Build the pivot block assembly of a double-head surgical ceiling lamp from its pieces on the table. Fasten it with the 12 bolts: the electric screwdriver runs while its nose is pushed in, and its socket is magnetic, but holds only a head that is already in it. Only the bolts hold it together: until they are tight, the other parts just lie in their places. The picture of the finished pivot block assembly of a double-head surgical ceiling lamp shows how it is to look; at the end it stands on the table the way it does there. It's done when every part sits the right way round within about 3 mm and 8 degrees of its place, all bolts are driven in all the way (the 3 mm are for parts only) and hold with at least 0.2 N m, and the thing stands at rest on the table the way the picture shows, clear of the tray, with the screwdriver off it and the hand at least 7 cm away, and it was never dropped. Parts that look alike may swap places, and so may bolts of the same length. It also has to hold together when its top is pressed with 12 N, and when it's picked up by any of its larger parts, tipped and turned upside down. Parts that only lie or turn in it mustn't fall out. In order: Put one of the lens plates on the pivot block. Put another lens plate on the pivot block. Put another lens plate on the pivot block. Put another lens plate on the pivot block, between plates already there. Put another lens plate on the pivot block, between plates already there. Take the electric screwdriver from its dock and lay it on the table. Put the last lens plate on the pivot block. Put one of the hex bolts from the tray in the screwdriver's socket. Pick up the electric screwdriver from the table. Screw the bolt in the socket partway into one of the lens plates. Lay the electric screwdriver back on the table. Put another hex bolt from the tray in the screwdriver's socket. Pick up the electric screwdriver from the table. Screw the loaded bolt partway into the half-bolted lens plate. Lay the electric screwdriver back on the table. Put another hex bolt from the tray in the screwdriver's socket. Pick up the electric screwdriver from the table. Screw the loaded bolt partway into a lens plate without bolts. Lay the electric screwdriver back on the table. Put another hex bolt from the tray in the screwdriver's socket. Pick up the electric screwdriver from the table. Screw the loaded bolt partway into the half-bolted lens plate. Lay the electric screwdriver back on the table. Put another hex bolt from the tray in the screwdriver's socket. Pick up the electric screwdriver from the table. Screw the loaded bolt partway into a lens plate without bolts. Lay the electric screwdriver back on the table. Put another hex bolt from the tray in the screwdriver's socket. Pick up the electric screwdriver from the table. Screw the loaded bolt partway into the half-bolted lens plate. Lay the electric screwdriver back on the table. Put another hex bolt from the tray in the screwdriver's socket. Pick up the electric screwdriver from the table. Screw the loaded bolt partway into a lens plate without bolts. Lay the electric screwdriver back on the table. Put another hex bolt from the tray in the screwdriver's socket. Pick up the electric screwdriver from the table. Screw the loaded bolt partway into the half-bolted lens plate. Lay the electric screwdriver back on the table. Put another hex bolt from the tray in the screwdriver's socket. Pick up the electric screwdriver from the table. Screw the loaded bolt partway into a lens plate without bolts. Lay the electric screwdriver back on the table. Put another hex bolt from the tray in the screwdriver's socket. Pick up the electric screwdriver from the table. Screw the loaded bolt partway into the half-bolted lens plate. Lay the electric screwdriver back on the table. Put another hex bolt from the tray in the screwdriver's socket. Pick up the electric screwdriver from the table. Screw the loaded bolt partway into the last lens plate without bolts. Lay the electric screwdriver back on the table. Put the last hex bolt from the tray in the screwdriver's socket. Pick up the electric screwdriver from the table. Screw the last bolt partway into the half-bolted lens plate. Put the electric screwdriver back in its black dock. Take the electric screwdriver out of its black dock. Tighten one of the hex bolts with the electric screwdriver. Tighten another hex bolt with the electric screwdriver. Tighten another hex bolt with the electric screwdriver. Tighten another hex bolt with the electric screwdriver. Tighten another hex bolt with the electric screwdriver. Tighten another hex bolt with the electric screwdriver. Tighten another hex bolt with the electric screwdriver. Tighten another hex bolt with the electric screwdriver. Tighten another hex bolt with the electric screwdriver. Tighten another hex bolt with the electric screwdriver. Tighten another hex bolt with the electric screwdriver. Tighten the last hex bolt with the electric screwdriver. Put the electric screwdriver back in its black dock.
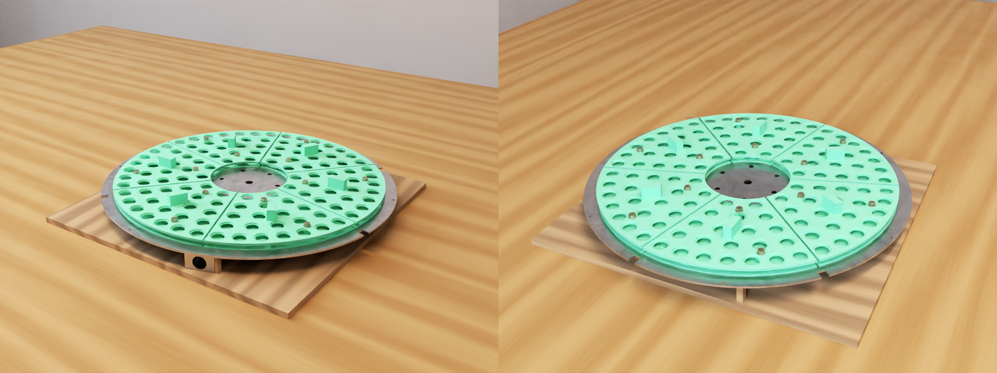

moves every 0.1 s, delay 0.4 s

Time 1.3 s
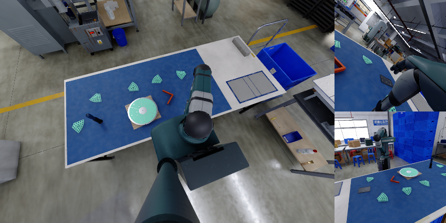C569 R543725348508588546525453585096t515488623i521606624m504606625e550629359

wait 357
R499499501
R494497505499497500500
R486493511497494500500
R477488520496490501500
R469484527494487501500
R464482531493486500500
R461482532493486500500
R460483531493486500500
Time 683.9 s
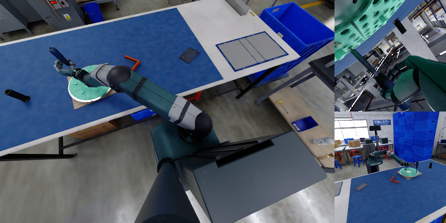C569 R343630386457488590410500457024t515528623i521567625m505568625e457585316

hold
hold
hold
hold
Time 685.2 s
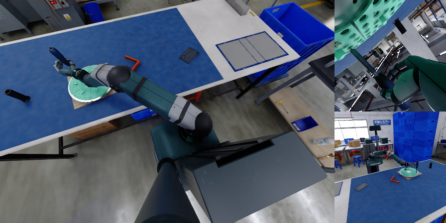C569 R343630386457488590410500457024t515528623i521567625m505568625e457585316

Rt501526490m500491497
hold
hold
hold
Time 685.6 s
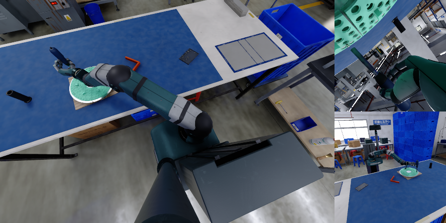C569 R343629386457489590410501457024t517528624i521567625m504567624e458584316

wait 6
Rt500526491
hold
hold
Rt500526490i499484496
hold
hold
hold
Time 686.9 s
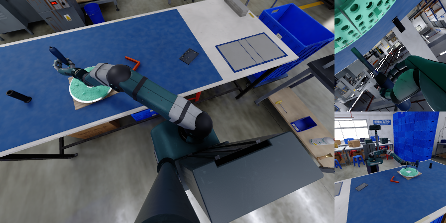C569 R343629386457489590410501457024t517528624i521567625m504567624e458584316

Rt500524491
hold
Rt499523491
Ri500484495m500491497
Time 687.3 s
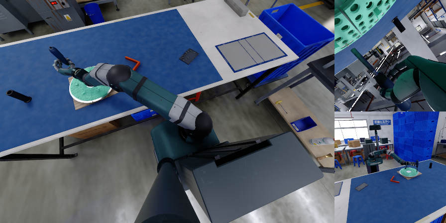C569 R343629386457489590410501457024t517529624i521568625m504568625e458584316

hold
hold
Rt500524491
R501492500
R501484500t501525491
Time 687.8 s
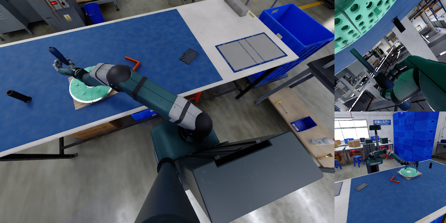C569 R343629386457489590410501457024t516529623i521567625m504568625e458584316

R502476500
R503474500499500500500
R513481503495501499500
R526492506490502499500
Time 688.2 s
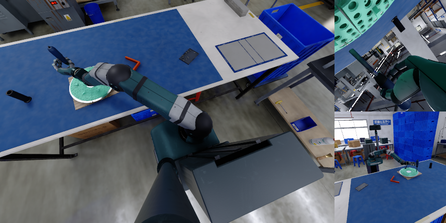C569 R343627386457489590410501457024t516528623i521567625m504568625e458583316

R535500509486503499500
R539503510485504499500
R540504511484505499500t501524491
R540504512484505499500
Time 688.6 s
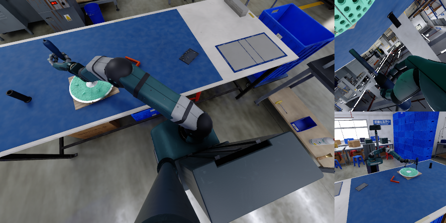C569 R347619387458493591409499458024t516529623i521567625m504568625e461575315

R540504510483506499500
R541504508483506499500
R541503507482507500500
R541502507482508500500
